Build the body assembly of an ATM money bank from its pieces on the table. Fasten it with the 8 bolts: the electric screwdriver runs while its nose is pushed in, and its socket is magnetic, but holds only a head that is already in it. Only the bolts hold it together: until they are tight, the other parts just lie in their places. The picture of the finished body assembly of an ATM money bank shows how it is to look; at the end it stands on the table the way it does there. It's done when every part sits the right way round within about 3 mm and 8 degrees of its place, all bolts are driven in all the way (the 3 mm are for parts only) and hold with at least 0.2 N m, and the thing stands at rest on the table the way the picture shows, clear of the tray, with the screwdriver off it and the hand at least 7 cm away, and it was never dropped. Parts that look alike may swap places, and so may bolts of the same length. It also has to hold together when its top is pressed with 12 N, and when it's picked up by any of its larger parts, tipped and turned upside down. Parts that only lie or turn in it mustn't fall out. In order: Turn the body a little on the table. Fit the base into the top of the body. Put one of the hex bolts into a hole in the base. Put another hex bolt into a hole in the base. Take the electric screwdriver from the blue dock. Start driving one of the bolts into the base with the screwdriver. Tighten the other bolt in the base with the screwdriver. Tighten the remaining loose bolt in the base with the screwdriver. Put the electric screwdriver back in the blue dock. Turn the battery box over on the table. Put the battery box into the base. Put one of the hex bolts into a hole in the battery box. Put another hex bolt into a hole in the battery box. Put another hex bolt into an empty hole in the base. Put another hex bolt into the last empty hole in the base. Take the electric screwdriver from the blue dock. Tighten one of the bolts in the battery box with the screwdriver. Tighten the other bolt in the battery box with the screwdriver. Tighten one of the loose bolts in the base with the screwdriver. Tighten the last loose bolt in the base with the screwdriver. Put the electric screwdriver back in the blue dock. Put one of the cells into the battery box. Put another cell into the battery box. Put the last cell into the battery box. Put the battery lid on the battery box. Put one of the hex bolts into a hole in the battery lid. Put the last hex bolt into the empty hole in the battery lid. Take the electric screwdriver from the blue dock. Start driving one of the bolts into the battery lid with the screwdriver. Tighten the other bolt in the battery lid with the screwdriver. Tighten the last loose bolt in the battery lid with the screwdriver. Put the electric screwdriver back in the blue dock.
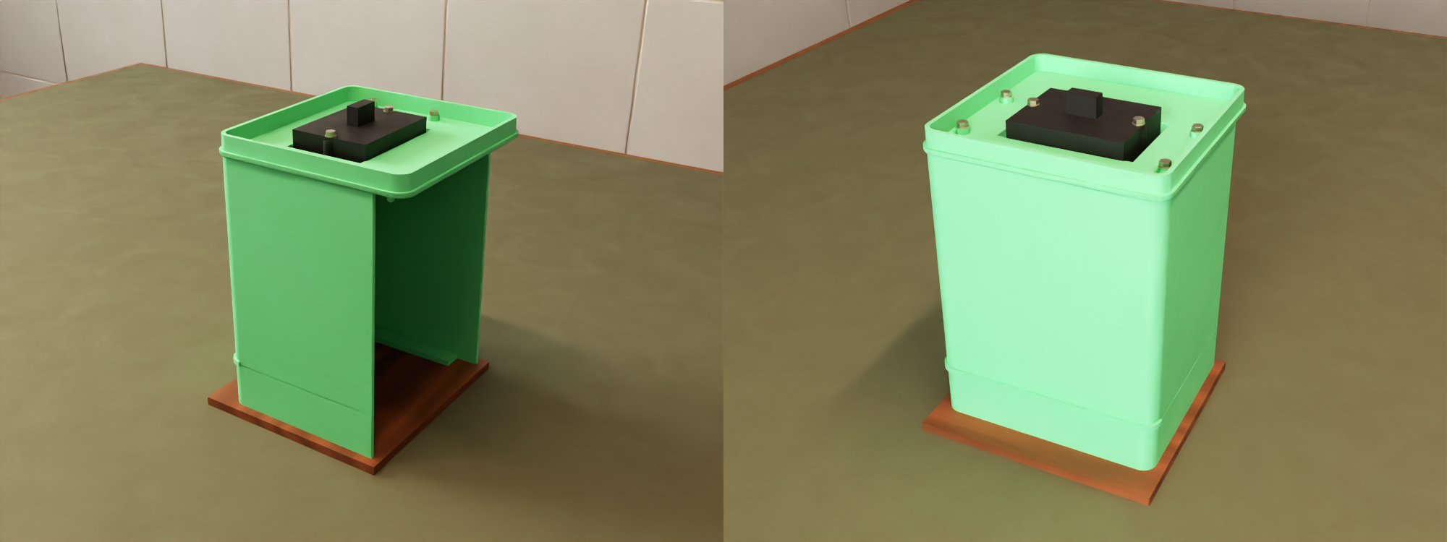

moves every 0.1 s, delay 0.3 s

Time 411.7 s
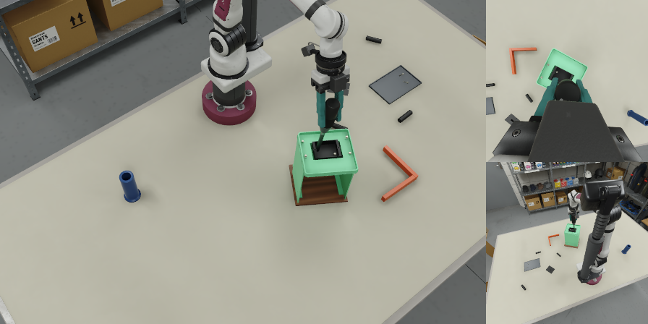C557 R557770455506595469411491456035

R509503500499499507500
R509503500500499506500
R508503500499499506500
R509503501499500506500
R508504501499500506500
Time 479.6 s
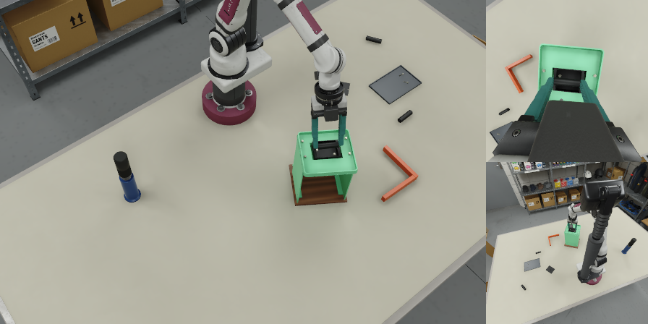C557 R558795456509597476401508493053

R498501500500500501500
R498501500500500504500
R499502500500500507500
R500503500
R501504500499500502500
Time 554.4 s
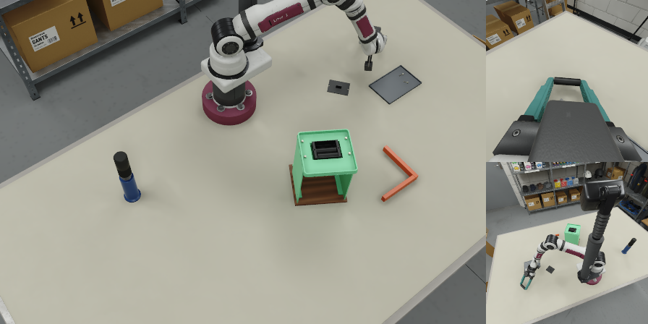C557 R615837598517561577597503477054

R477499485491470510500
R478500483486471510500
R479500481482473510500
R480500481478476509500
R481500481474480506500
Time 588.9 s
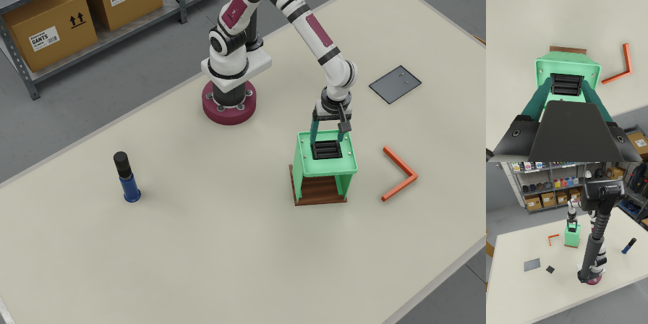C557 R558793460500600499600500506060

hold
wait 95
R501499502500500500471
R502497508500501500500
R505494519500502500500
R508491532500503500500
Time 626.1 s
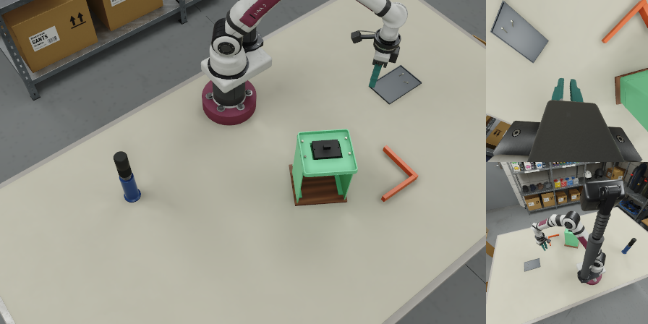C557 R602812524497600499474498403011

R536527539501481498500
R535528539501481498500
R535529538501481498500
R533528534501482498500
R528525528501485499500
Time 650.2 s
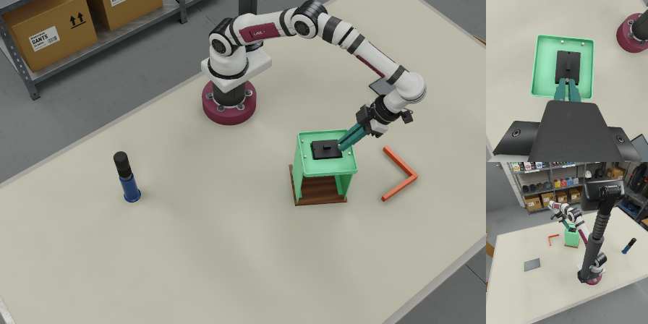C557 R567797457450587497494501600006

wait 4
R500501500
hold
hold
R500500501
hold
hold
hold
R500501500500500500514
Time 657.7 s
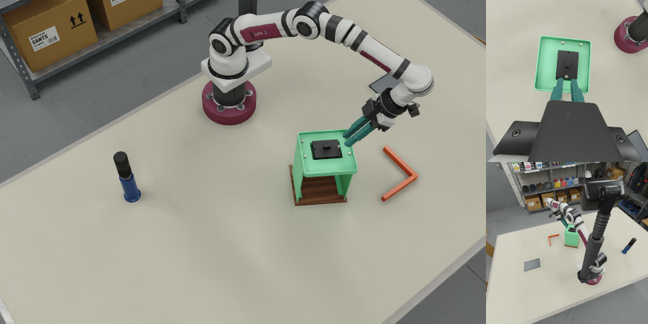C557 R570791458451587496491500600012

R523496533511473497500
R524498534511471497500
R524501534511470496500
R524505535511471496500
R526508537511470497500
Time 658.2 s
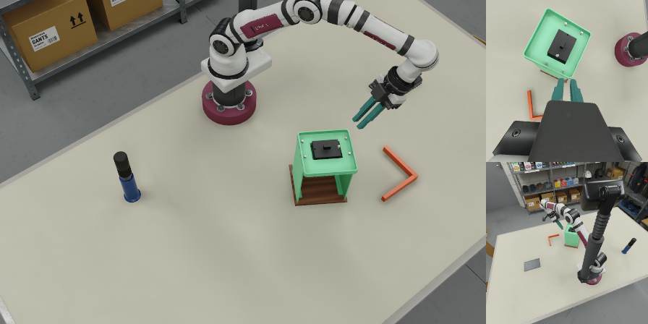C557 R580789472458590490450486585012

R528512539511470497500
R528517540511470496500
R528521540510471496500
R529526541509472497500
R529528540509473497500
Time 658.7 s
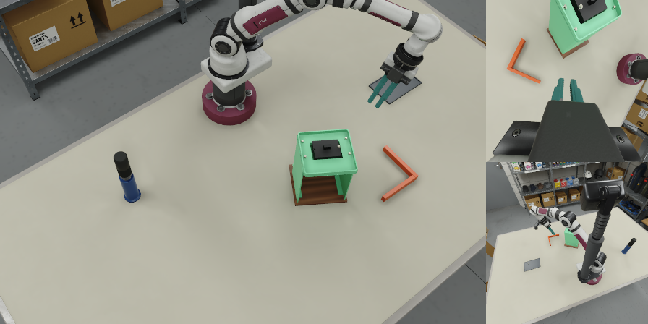C557 R594794492470594487412478543012

R528529539509473496500
R527529538508473496500
R528529538508473496500
R528528539508473496500
R529528540507473495500
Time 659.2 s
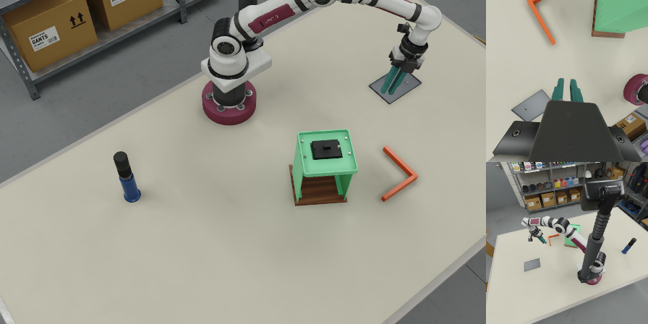C557 R609808512480597489403479492012

R530529540507473495500
R530529540507473495500
R529529540507473495500
R528531539506473495500
R527532536506475495500
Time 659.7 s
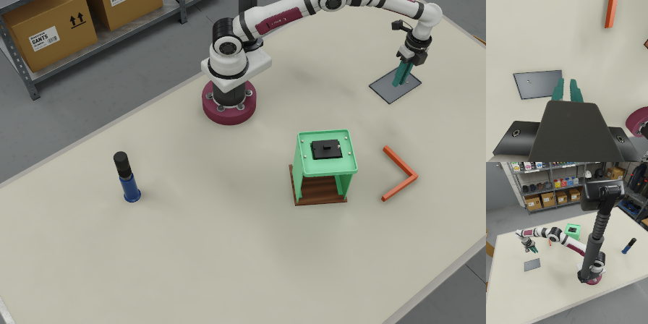C557 R624823533490599493418488444012

R525531534505477495500
R520528526504483495500
R511523514503491497500
R505515504
R503507500501499499500
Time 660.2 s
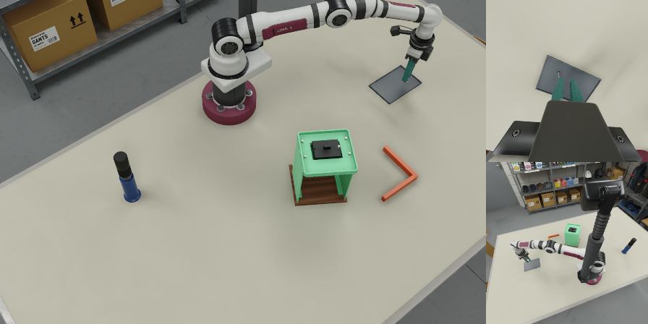C557 R636838550498600499447499415012

hold
hold
hold
hold
hold
hold
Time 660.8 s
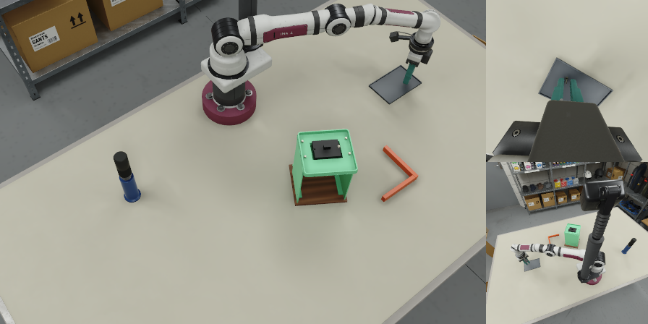C557 R637842552500600501450501413012

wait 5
R500501500
R500505500499502500500
R500508500
R500508500
R500506500500501500500
hold
hold
R500501500500500500488
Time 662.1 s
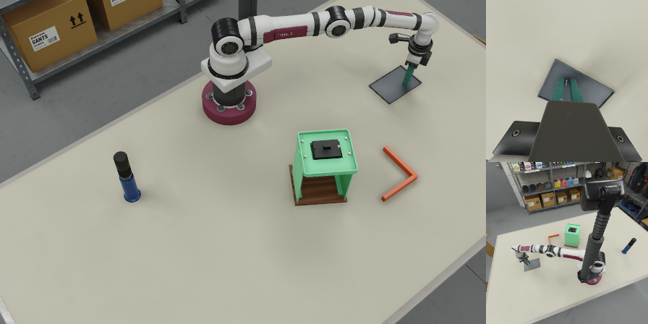C557 R637845552500600500448500414012

hold
hold
hold
hold
hold
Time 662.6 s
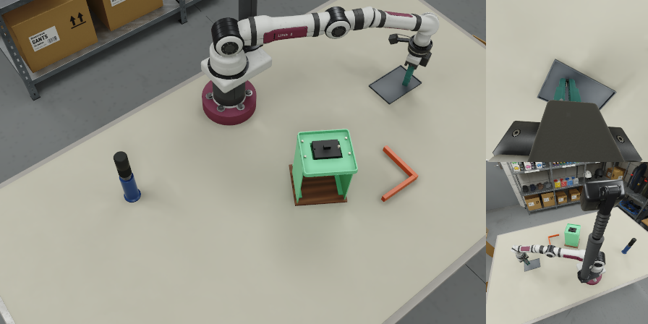C557 R637845552500600500448500415006

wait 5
R500499500500501500500
R500493500500503500500
R498490502500508500500
R494493504500518500500
R492498504500526500500
R491499505500530500500
R491499505500532500500
R491499506500532500500
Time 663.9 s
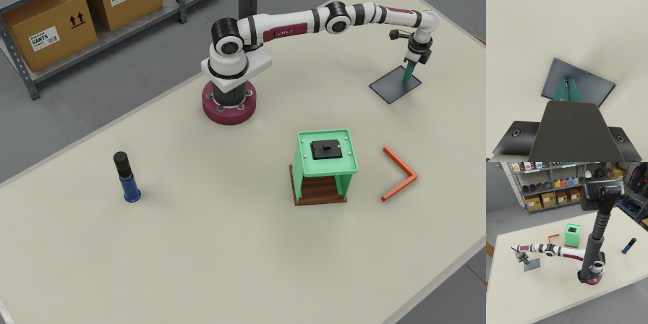C557 R636843553500600500433500426006

R491500506500532500500
R491500506501531500500
R493501504501527501500
R495504503500519501500
R497507501500511500500
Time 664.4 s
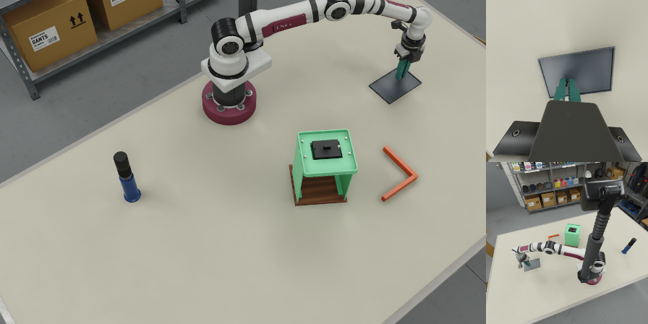C557 R631842556501600500403501475006

R498507500500505500500
R499505500500502500514
R500502500500500500506
hold
R500500500
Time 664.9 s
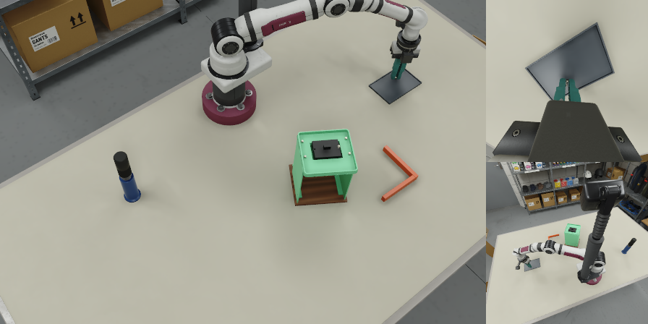C557 R629845557500600501400500500006

hold
hold
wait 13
R500498500
R500492500
R499486500504500502500
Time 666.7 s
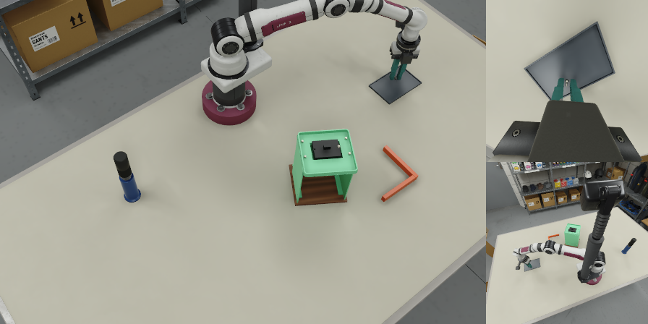C557 R629845557500600501400500500012

R499481500512501506500
R499481500520501508500
R499489500527500506500
R499498500531499504500
R500503500532499502500
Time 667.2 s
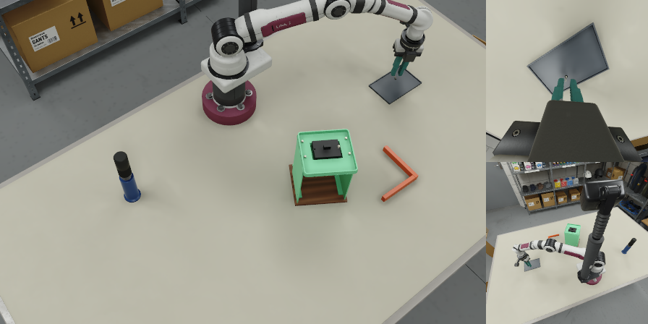C557 R629839557495599512400495500012

R501505500532500500500
R501507500529502497500
R502506499525504496500
R502504498517504496500
R501502498510503496500
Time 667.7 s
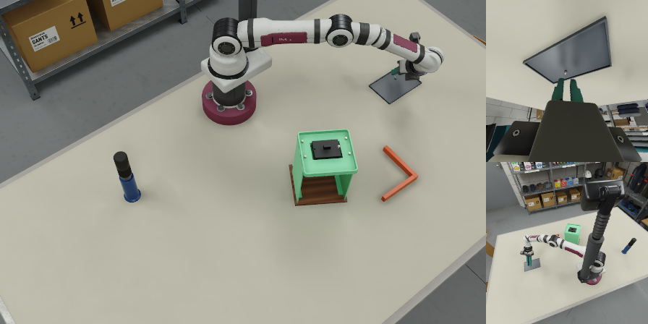C557 R628839557492576565400494496012

hold
hold
hold
hold
hold
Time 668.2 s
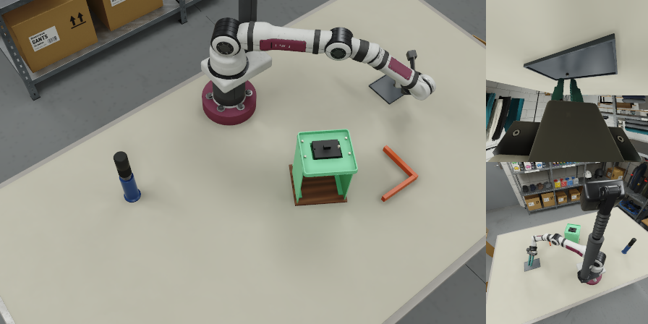C557 R629840556499564577400499499012

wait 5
R500500500501500500500
hold
R501502501
R500506501500498500500
R500508501
R500508501500498500500
R501506501
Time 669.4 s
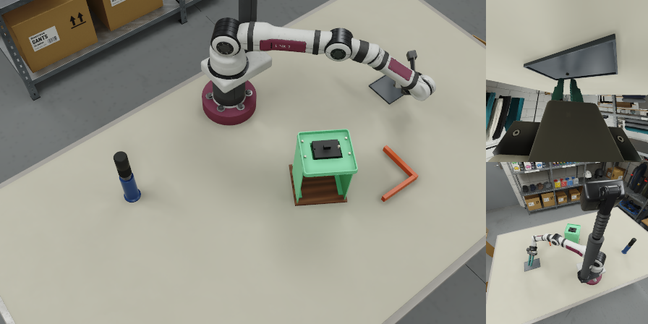C557 R629841556499563577400499499012

hold
hold
hold
R500500499500500500488
hold
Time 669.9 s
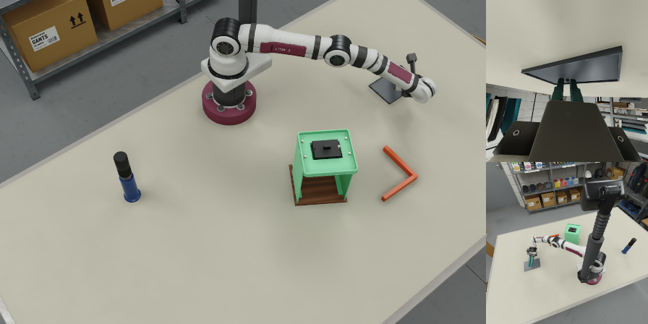C557 R629844557496563577400499496012

hold
hold
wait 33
R500496500
R500489500
R496479494500499497500
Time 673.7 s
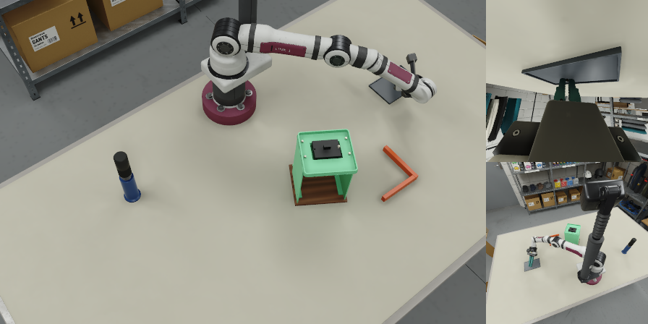C557 R629844556496563577400499496006

R490473484499498492500
R484469474497496487500
R479468466496495484500
R477469463495494482500
R477470462495493482500
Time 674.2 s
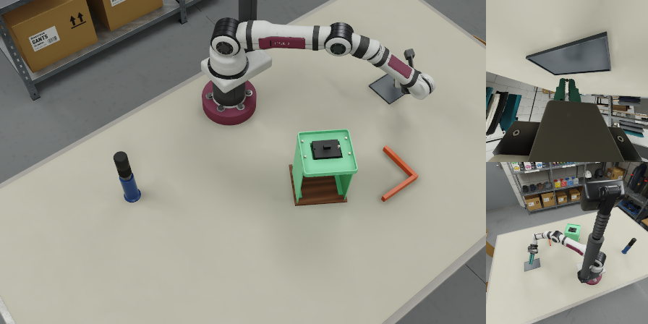C557 R626833550503565576401510495006

R476469462494493483500
R476468462493493484500
R476468462492493484500
R476469461491492484500
R476469460491492485500
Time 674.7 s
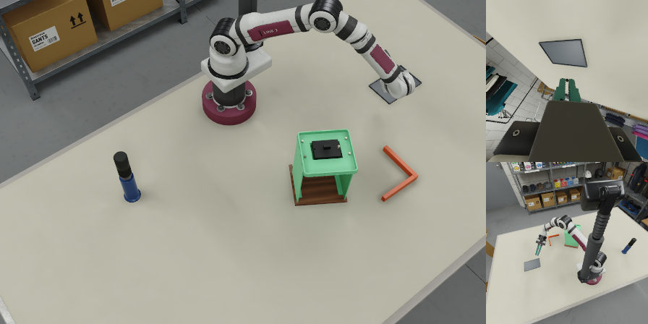C557 R615818533517569571409538484006

R477469460490492485500
R476470460489492486500
R475471460487491487500
R472474460486490487500
R470477461485490486500
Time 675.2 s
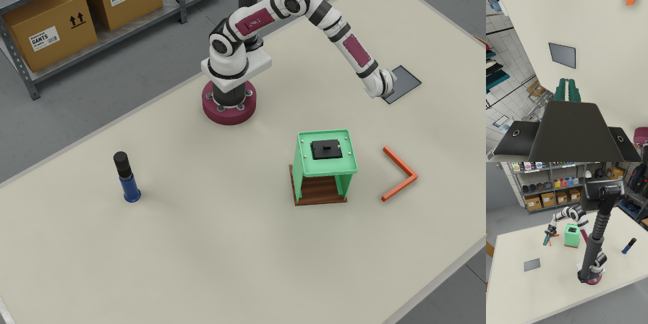C557 R602802512529573562427558466006

R466481461483489486500
R464484462481488486500
R462489463480487486500
R460492465479487486500
R458496465477486488500
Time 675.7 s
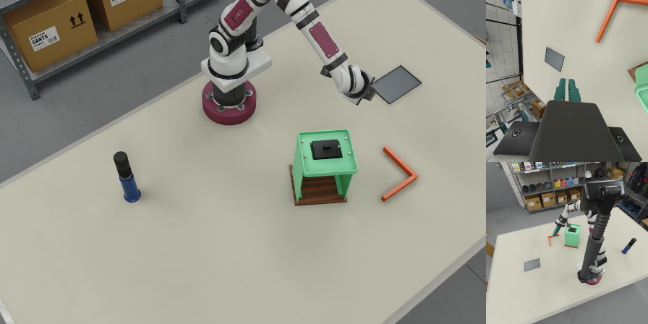C557 R584789490541580545454560435006

R457500464475485491500
R457503463474484494500
R458503461474484495500
R464507460475485497500
R472513461477486498500
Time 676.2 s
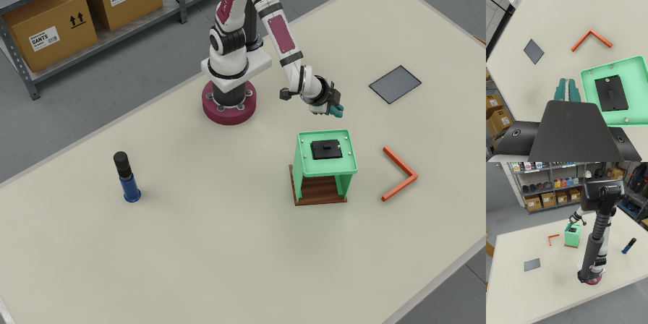C557 R562787472550584523485534407006

R483515470484491500500
R491514482491496501500
R496510492
R499505497498499500500
hold
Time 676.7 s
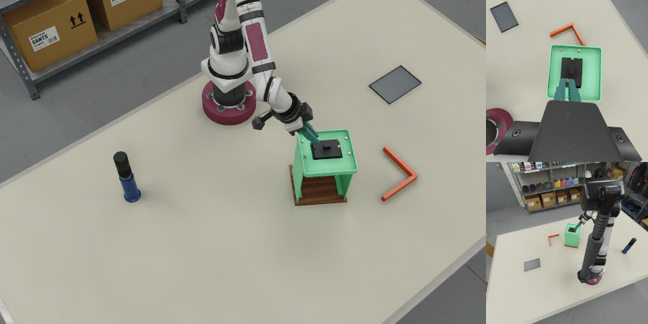C557 R550792456550586506505504400006

R500500500500500500500
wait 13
R500502500
R500505499
R500505499
R500502499
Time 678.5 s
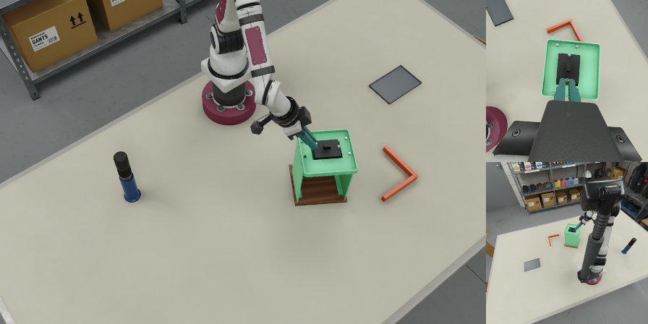C557 R550794455550587504506502400006

hold
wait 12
R499500500
hold
hold
hold
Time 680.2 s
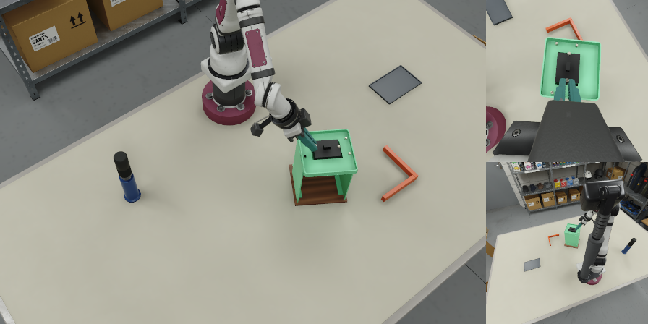C557 R550795455550587504506502400006

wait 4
R500502500
R500504500
hold
R500501500
hold
hold
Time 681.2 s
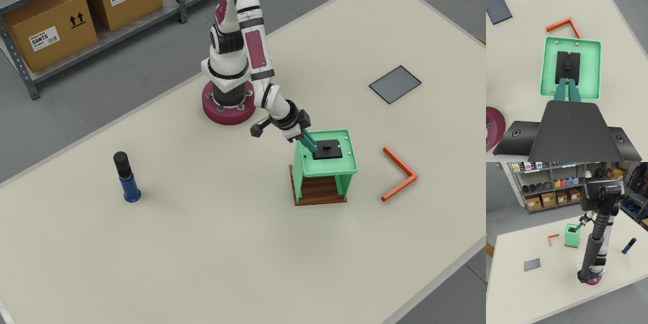C557 R549796455550587505506502400006

hold
hold
R500503500
R499506500
hold
R500502500
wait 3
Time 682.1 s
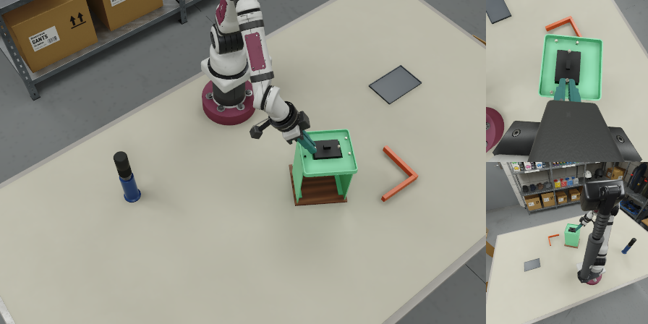C557 R549798455550586504506501400006

hold
R500501500
R501501500
hold
R500500501
R499500501
R498500500
R498500499
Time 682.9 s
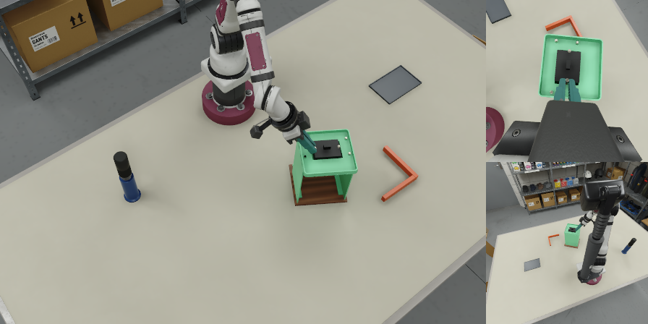C557 R549798455550587504506502400006

R500500498
R502500499
R502500500
hold
R500501501
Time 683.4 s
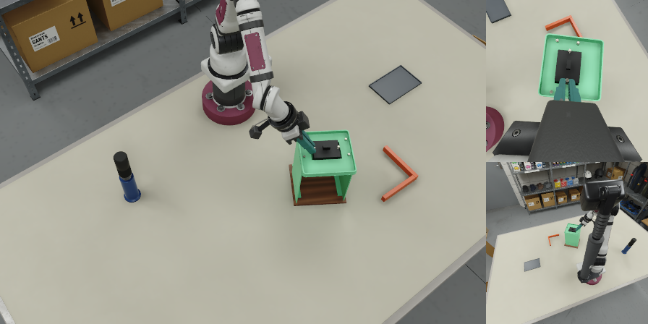C557 R549798454550587504506502400006

hold
hold
hold
hold
hold
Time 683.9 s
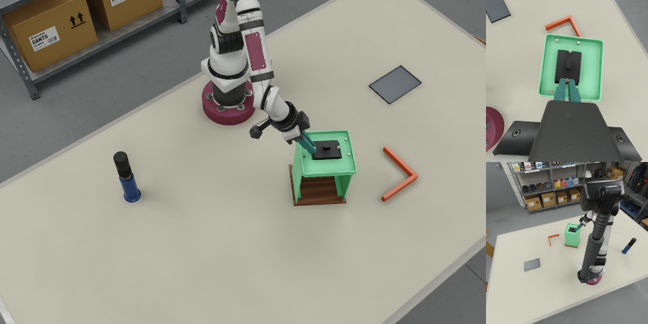C557 R549797454549587504506501400006

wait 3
R500501500
hold
R500501500500500500514
R500500500500500500509
hold
hold
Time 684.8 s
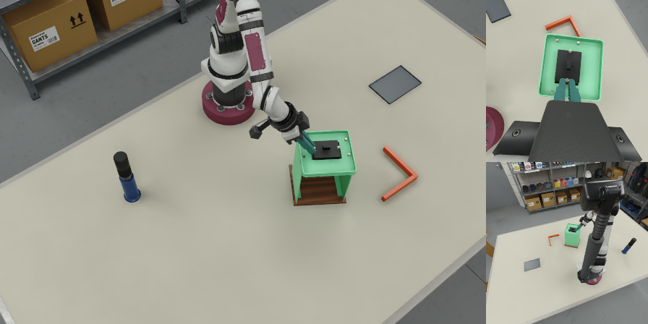C557 R549798454550587504506502400006

R500499500
R497494500
R495488499
R494485499
R495486500
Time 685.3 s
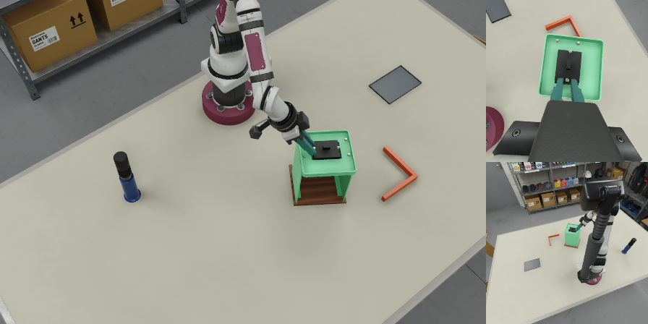C557 R549797454550587504506502400015

R497492500
R499497500
hold
hold
hold
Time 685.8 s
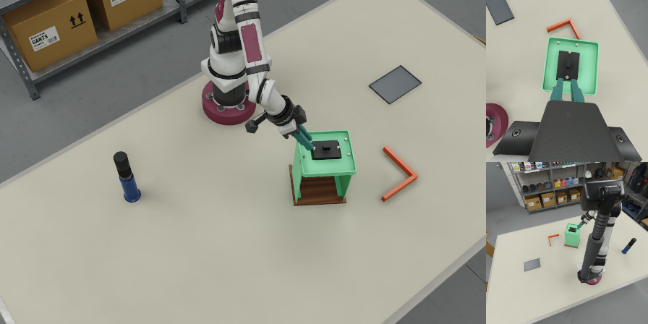C557 R546791454550587504506501400015

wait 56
R498500500500501500540
R492498499500503500540
R483495499501507501540
R469493498502514503534
R457492497502520504500
R448493497502524504500
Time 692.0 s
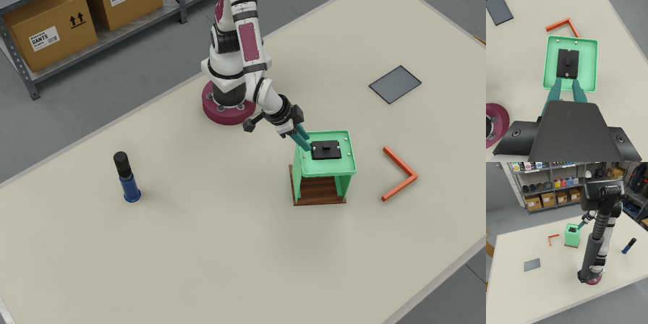C557 R543790454550587502501502400036

R443496497503526504500
R440498497503526505500
R440500498503526505500
R440500498503526505500
R441500498503527504500
